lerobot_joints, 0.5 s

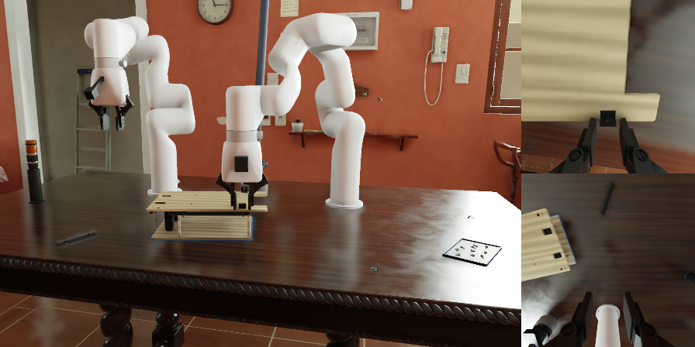R joints 33 -35 -26 135 -15 78 15, 382 -331 291, 0 0 -100, 0 -100 0, 40. L joints 58 15 -29 122 9 46 -143, 486 88 110, 0 0 -100, -24 97 0, 30. Camera 1505 368 386, -96 -22 -19, -22 97 1
{"right_j1.pos": 33.0, "right_j2.pos": -35.0, "right_j3.pos": -25.7, "right_j4.pos": 134.6, "right_j5.pos": -14.9, "right_j6.pos": 78.0, "right_j7.pos": 14.7, "right_grip.pos": 45, "left_j1.pos": 57.9, "left_j2.pos": 14.6, "left_j3.pos": -29.2, "left_j4.pos": 121.6, "left_j5.pos": 9.5, "left_j6.pos": 46.2, "left_j7.pos": -143.4, "left_grip.pos": 34}

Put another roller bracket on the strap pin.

{"right_j1.pos": 33.0, "right_j2.pos": -35.0, "right_j3.pos": -25.7, "right_j4.pos": 134.6, "right_j5.pos": -14.9, "right_j6.pos": 78.0, "right_j7.pos": 14.7, "right_grip.pos": 45, "left_j1.pos": 58.0, "left_j2.pos": 12.7, "left_j3.pos": -29.5, "left_j4.pos": 120.4, "left_j5.pos": 7.9, "left_j6.pos": 48.9, "left_j7.pos": -142.4, "left_grip.pos": 33}
